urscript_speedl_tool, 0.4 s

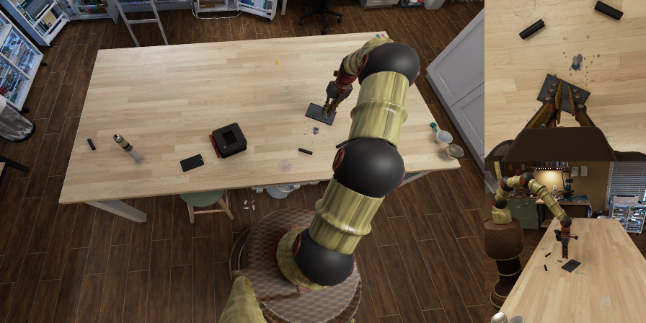R 418 877 673, -1 100 -2, -100 -1 -4, 13. Base. Camera 966, 0 91 42, 100 0 0

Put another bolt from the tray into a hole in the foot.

speedl(in_tool([-0.023, -0.052, 0.102, -0.01, -0.01, 0.21]), a=5)
rq_move(229)
set_base([0.000, 0.000, 0.000])
